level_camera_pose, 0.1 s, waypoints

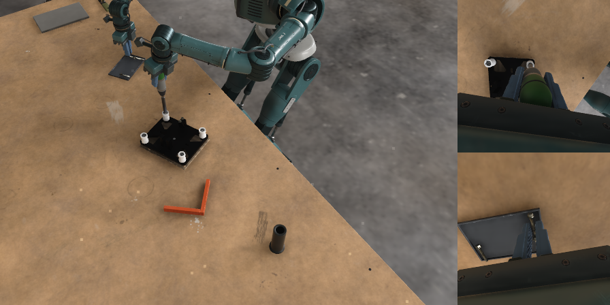R -431 1224 1523, 1 100 0, 34 0 94, 9. L -239 1037 1139, -20 97 17, 65 0 76, 33. Base. Camera 1256, 0 78 62, 100 0 0
R392806631501600500534500594009 L440759535480597517565500576033 B500500500

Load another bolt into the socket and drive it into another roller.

R392808630501600500534500594019 L440761535480597517564500577000
